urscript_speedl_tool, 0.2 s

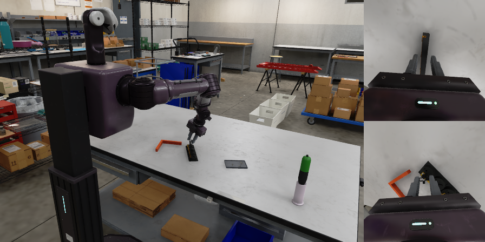R 70 660 1444, -27 93 24, 72 36 -60, 24. L -475 676 1758, 0 100 0, 98 0 22, 32. Base. Camera 719, 1 35 94, 100 -2 0

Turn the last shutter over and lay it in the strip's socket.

speedl(in_tool([0.001, 0.008, 0.017, 0.00, 0.00, 0.00]), a=5) # right
rq_move(227) # right
speedl(in_tool([0.000, 0.000, 0.000, 0.00, 0.00, 0.00]), a=5) # left
rq_move(181) # left
set_base([0.000, 0.000, 0.00])
